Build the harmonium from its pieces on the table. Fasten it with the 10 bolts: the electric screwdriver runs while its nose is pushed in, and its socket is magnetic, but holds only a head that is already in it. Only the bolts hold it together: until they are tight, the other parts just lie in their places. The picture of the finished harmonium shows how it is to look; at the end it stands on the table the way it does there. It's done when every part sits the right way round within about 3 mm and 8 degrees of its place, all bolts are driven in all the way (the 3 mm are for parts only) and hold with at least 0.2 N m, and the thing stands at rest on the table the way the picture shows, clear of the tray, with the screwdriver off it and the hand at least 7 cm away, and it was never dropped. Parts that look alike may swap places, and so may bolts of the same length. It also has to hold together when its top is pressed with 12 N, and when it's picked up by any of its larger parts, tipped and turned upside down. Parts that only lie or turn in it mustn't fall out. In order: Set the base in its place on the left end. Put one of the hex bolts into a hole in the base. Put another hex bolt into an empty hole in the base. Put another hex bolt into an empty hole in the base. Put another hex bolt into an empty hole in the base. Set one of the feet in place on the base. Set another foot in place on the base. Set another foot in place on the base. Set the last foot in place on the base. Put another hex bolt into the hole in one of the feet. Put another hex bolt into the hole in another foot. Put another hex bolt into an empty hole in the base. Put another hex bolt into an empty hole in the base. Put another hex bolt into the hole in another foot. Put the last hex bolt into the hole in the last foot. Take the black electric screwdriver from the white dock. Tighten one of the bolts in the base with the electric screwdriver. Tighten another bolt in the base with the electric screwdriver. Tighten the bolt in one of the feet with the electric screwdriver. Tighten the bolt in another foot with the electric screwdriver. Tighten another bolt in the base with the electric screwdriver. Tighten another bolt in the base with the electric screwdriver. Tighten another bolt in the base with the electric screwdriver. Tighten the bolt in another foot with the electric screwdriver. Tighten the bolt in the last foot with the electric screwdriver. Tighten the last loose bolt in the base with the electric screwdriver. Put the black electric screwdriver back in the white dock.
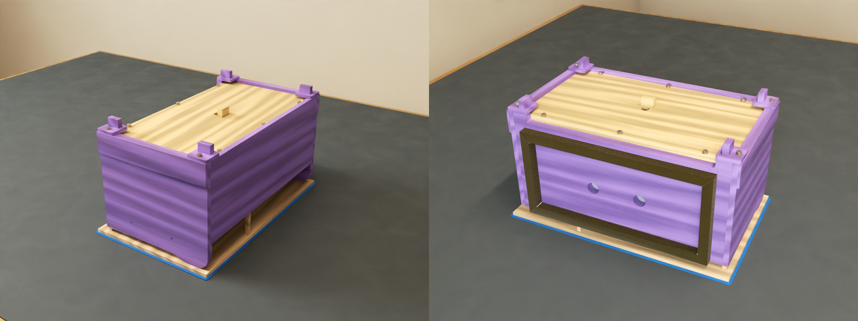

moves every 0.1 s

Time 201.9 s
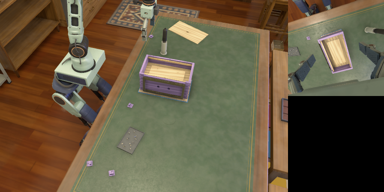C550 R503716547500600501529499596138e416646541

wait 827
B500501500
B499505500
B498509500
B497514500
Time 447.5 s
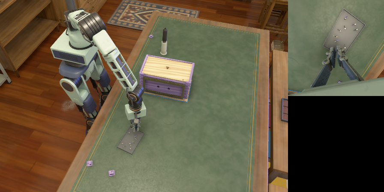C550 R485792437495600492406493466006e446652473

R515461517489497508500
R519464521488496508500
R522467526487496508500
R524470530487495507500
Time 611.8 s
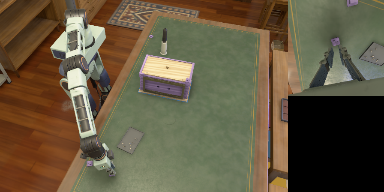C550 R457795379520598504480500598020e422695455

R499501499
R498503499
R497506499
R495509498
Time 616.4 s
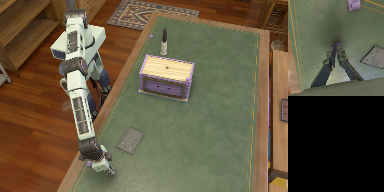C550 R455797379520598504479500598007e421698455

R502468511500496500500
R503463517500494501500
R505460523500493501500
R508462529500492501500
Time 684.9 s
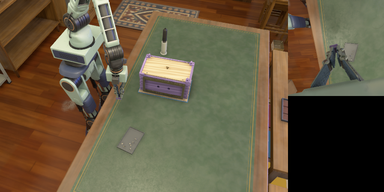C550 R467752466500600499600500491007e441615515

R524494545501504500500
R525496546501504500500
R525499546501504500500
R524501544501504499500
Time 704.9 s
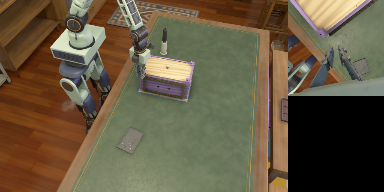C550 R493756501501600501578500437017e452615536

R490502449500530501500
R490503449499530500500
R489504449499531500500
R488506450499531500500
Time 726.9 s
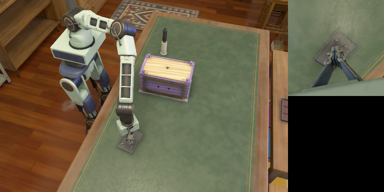C550 R478797419503600497412501453000e474671487

R500473499495494491500
R500463499493493488500
R501457501491491486500
R500453501490490485514
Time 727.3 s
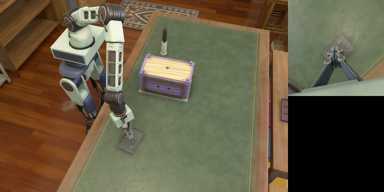C550 R478780419523596487419511442000e463650487

R500453501489490485500
R500458502489490485500
R500464504488490485500
R500477505487490485500e461483495
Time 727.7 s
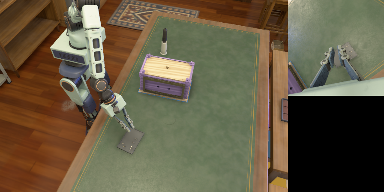C550 R478762420547585475432516429014e441632487

R500495506487491486500
R501512505487491486500
R501528503486492486500
R500540501484493486500
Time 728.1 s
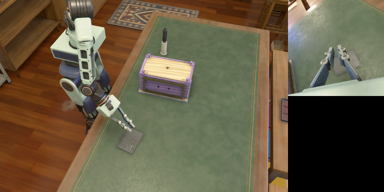C550 R478769422566567466444513418014e435638478

R500546500483493487500
R500547501484494487500
R501543501486495488500
R500540503487496490500e496568478
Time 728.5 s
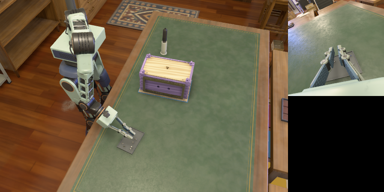C550 R478789423579545459453503412014e434667462

R500534503491497493500
R500525502494498496500
R500516501
R501510500
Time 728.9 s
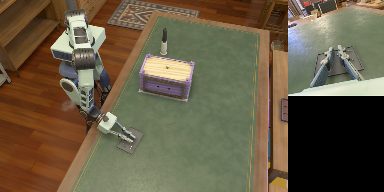C550 R478799423583537458455499411014e433686457

R501504500
hold
hold
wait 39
R500501500
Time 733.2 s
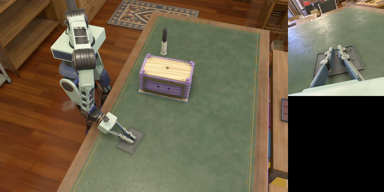C550 R478799423583537458455499411014e433687457

R500504499500499500500
R501506499
R500508500500499500500
R500507500
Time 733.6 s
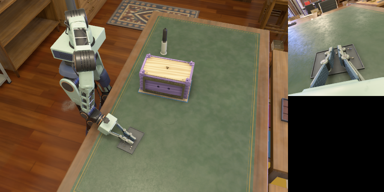C550 R479802423583537459456499410014e433689457

R500504499
R500502500
R500501500
hold
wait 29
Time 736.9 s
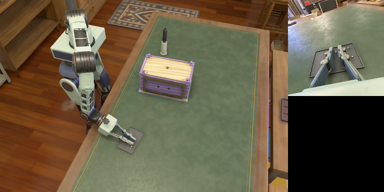C550 R479803423583537459456499410014e432690457

R500501500500500500493
R500501500500500500493
R500501500500500500493
hold
hold
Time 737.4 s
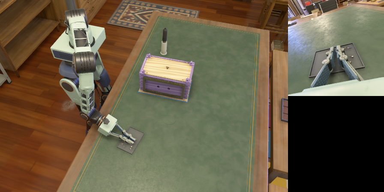C550 R479803423584537459456499410007e432691457

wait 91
R500500500
R500498500
R500493500501500500500
R501485500502499499500
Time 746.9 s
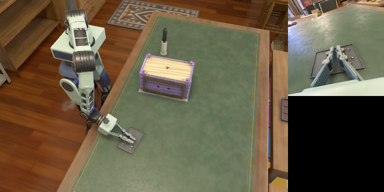C550 R479801423584537460457500410007e432689457

R502478501505498499500
R504469503509496497500
R508461507513493496500e501462506
R512458512515491497500
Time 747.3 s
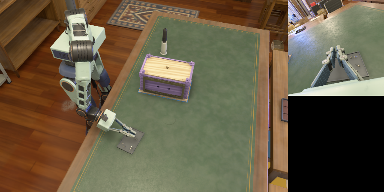C550 R481786425588539472464515408007e432676459

R518459517517490498500
R523462520518489499500
R527466521518488501500
R531471524517487503500
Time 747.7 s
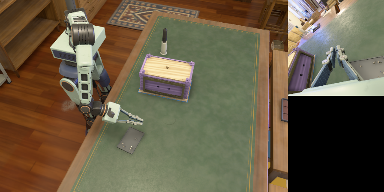C550 R492770434590543498479540411007e435659465

R533474527516486506500
R533476528515486508500
R534477529514486510500e527483523
R533482531512486513500
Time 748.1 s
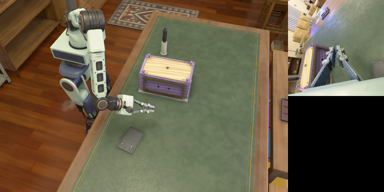C550 R507760447581553527490557418007e445650474

R533485533509486515500
R534487533507486516500
R534490532505487518500
R534492532502488520500
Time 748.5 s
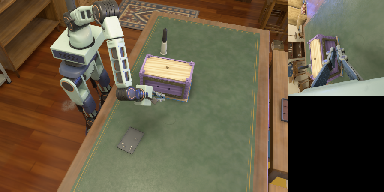C550 R522755461557568547490562422007e458646486

R535493533498490520500
R536495532495491520500
R537496532493492519500
R537497533490494519500
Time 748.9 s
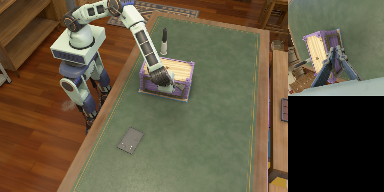C550 R538753475527585546484551415007e473647502

R536498533487496518500
R536499533485497516500
R535502532483499514500
R536503531481500511500
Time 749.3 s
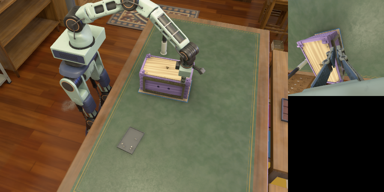C550 R554753490503597524478524406006e485653521

R535505530481501508500
R528509524484501506500
R520512517488501504500
R511512508493501502500
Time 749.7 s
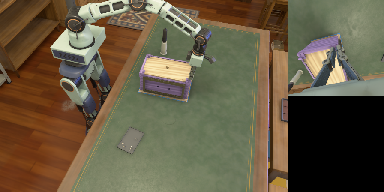C550 R565756500494600503476501403006e492663536

R506511504
R502508500
R500505500500500499500
hold
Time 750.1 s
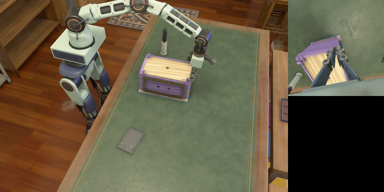C550 R566760500495600502476500403006e493666537

hold
hold
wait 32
R500501499
R500502499
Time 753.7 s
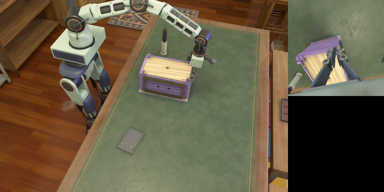C550 R566760500495600502476500403006e493666537

R500503500
hold
R500502501
R501502500
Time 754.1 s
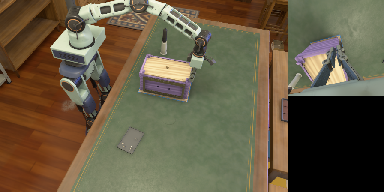C550 R566761500495600502476500403006e493666537

R501502500
hold
R501500500
hold
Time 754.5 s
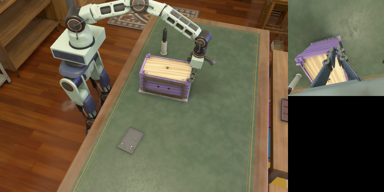C550 R566761500495600502476500403006e494667536

hold
R500500501
hold
R499500501
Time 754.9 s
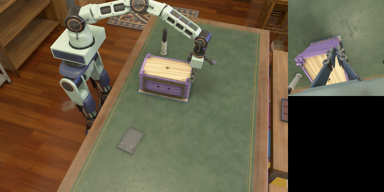C550 R566761500495600502476500403006e494667537

hold
R499499500
R500499499
hold
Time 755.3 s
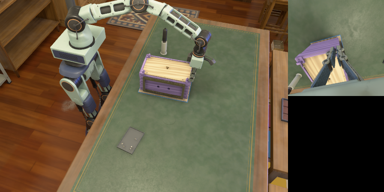C550 R566761500495600502476500403006e493666537

R501501499
R501501499
R501501500
hold
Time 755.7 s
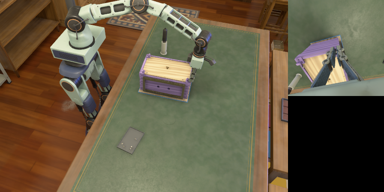C550 R566761500495600502476500403006e494667536

R500501501
hold
hold
hold
hold
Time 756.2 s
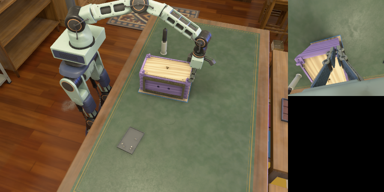C550 R566761500495600502476500403006e494667537

hold
hold
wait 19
R499501500
hold
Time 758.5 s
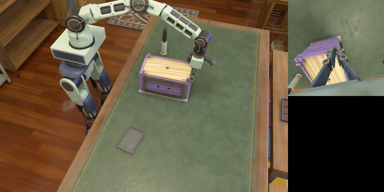C550 R566762500495600502476500403006e494667537

R500501499
R500501499
hold
R500501500
hold
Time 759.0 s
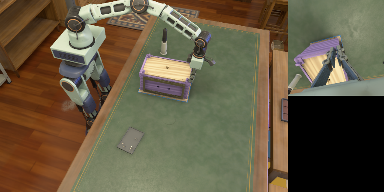C550 R566762500495600502476500403006e494667537

hold
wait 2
R500500500500500500505
hold
hold
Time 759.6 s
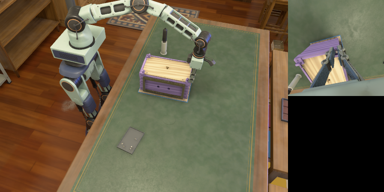C550 R566762500495600502476500403012e494667537

hold
hold
hold
hold
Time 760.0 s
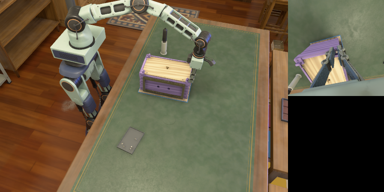C550 R566762500495600502476500403012e494667537

hold
hold
hold
hold
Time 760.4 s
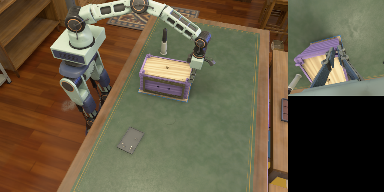C550 R566762500495600502476500403012e494667537

hold
hold
hold
hold
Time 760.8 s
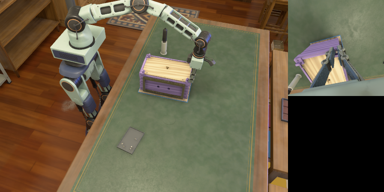C550 R566762500495600502476500403012e494667537

hold
hold
hold
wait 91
R500498500
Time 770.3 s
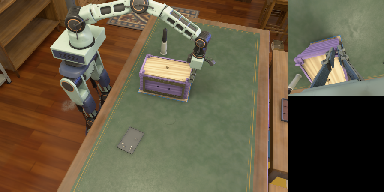C550 R566762500495600502476500403012e494667537

R500495500
R498491498501500500500
R495487496503499499500
R488486489506499497500
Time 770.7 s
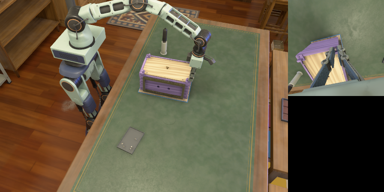C550 R565758499496600505477504403012e493664536

R480487483510498495500e488475484
R472491477514497492500
R468494474516496490500
R465497472516496489500
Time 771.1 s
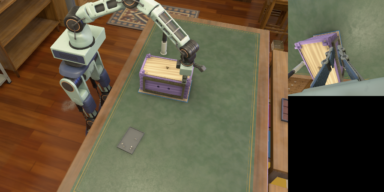C550 R552754488508596525483526405012e486652525

R464501471514496488505
R464503471512497487500
R464502469510498485500
R464502468508499484497
